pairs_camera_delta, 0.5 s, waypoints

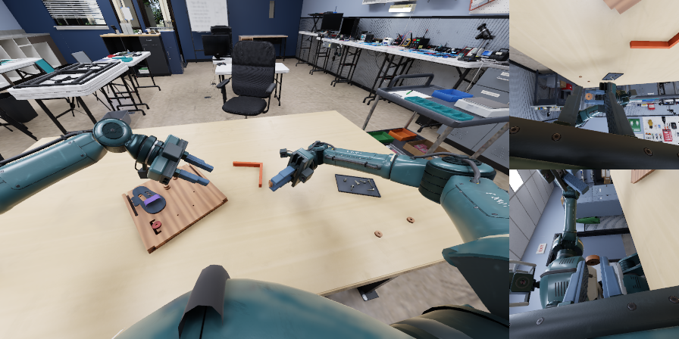R 56 38 458, -74 44 -51, -11 67 73, 19. L -129 14 450, 81 41 41, 12 -81 57, 34. Base. Head -12 42. Camera 496, 0 -75 -67

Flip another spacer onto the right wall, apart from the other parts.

R: position x=-39 y=+3 z=-26 rotation rx=+2.3 ry=-5.6 rz=+14.8 grip=-19 | L: position x=+82 y=+8 z=-35 rotation rx=-4.2 ry=+8.6 rz=-12.8 | base forward=+0 left=+0 turn_left=+0.0
